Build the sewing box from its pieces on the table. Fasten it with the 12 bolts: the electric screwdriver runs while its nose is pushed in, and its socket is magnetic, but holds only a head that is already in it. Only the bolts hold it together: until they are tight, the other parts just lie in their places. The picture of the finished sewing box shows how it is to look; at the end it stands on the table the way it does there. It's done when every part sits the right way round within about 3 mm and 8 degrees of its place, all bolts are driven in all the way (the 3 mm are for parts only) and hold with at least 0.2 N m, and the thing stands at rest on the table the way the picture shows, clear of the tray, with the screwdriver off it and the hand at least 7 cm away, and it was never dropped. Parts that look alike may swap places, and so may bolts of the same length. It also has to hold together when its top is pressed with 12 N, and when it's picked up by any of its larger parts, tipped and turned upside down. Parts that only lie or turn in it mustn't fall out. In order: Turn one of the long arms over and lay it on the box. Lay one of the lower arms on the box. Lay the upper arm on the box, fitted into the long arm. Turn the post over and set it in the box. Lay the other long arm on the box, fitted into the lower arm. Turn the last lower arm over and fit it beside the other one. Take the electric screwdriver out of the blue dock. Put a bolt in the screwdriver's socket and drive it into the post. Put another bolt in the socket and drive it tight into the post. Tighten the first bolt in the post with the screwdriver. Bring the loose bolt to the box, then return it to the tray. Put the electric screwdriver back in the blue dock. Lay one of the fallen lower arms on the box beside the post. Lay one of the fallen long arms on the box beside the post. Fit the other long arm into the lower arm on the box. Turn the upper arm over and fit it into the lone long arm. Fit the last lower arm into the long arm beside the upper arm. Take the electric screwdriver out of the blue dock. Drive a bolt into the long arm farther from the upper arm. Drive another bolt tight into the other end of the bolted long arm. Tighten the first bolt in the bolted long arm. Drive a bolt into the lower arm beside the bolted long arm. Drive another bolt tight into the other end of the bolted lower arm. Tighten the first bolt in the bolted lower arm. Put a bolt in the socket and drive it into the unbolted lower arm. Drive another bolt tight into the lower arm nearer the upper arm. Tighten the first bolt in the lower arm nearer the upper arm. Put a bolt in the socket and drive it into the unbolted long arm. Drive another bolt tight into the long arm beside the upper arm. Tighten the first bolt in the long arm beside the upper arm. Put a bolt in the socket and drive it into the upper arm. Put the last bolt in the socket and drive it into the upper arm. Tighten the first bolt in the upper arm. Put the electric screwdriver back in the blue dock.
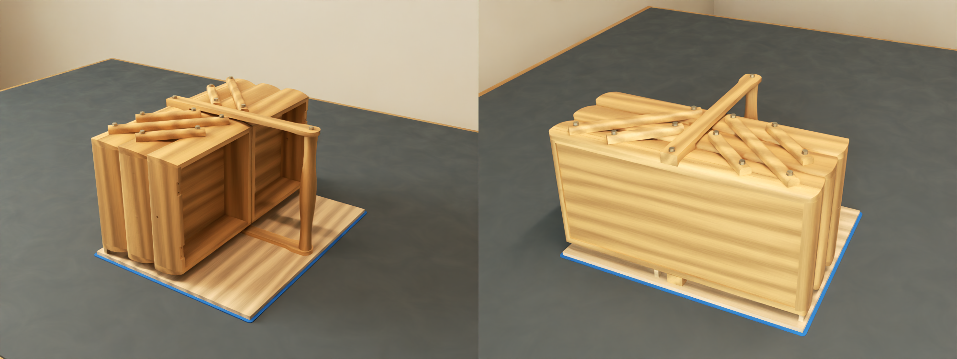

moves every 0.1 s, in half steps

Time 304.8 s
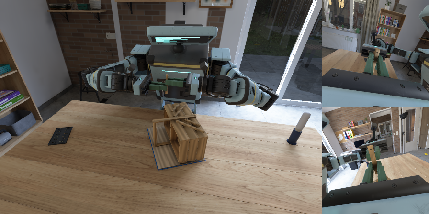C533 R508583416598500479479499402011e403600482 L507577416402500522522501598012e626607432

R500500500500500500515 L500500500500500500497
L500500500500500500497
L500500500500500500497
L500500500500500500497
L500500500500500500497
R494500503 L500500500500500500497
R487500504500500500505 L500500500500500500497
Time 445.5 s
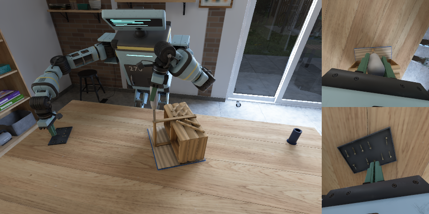C533 R345673442499600499506499400002e344594515 L491601423474597501505500600034e556594457

hold
hold
hold
L499510499
hold
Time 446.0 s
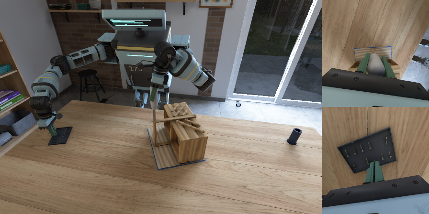C533 R345673442499600499506499400002e344594515 L491601423474597502505500600034e556594457

L500510500
hold
hold
L500510500
hold
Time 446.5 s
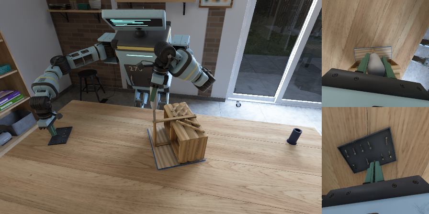C533 R345673442499600499506499400002e344594515 L491601423474597501505500600034e556594458

L499510499
hold
L500512500
hold
L500510500
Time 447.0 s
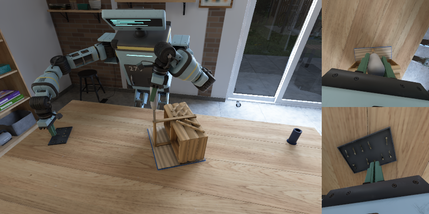C533 R345673442499600499506499400002e344594515 L491601423474597501505500600034e556594458

hold
hold
L499510499
L500512500
hold
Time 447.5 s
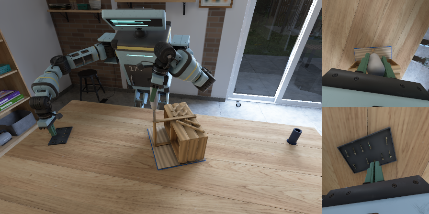C533 R345673442499600499506499400002e344594515 L491602423474597501505500600034e556594458

hold
hold
hold
hold
hold
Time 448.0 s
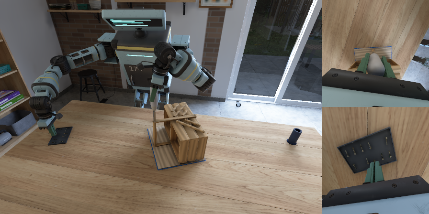C533 R345673442499600499506499400002e344594515 L491602423474597501505500600034e556594458

hold
L499512499
hold
hold
L500510500
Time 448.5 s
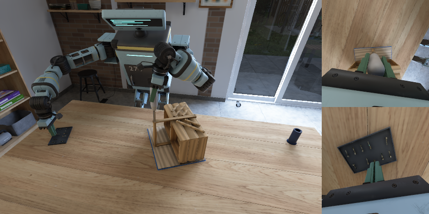C533 R345673442499600499506499400002e344594515 L491602423474597501504500600034e556594458

hold
L500512500
hold
hold
hold
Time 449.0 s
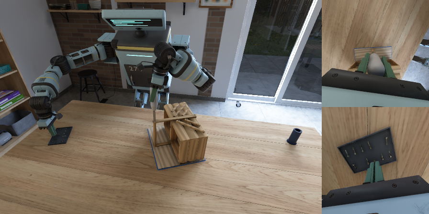C533 R345673442499600499506499400002e344594515 L491602423474597501505500600034e556595458

hold
hold
hold
hold
Le493516501
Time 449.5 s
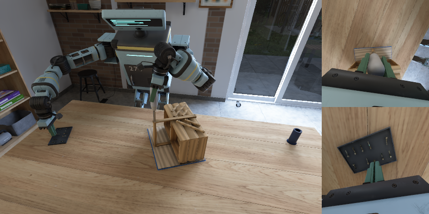C533 R345673442499600499506499400002e344594515 L491602423474597501505500600034e556595458

hold
hold
hold
L500506500
L500498497e506490500
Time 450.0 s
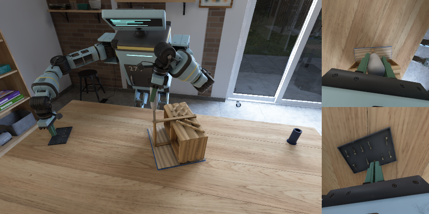C533 R345673442499600499506500400002e344594515 L491602423474597501505500600034e555596458

L500486497e507476499
L500470500e509464497
L507456502e514454497
L521456505e525454503
L542468509e548460512
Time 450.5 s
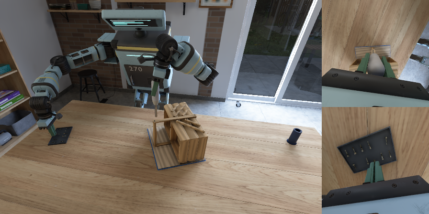C533 R345673442499600499506499400002e344594515 L494593424474597502505500600034e559586457

L565480513e574460526
L585494519e593462539
L594494520e599462549
L600498523e596468557
L600498523
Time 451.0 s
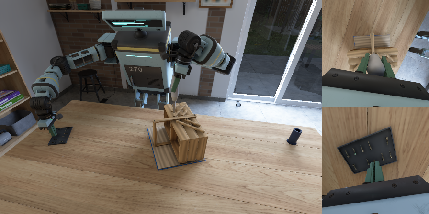C533 R345673442499600499506499400002e344594515 L518592430474597501505500600034e583577469

L599494522e571494557
L597504523
L585502519
L568506515
L544508511
